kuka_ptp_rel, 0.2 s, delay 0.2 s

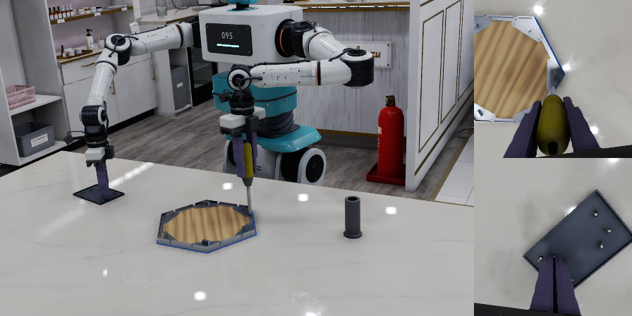R joints 89 18 -127 62 -71 57 85, 563 -179 15, 0 0 -100, -74 -68 0, 2. L joints 73 65 -79 118 82 -90 140, 393 289 143, 0 1 -100, -100 4 0, 34. Torso joints 381. Base. Camera 1464 1359 721, -66 -68 -34, -70 71 -7

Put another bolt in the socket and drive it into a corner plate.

R: PTP_REL {A1 0.45, A2 0.13, A3 0.08, A4 0.33, A5 0.06, A6 0.31, A7 0.11}
R: GRIP(0.0)
L: PTP_REL {A1 -0.15, A2 0.35, A3 0.09, A4 0.11, A5 0.08, A6 0.29, A7 0.54}
L: GRIP(23.9)
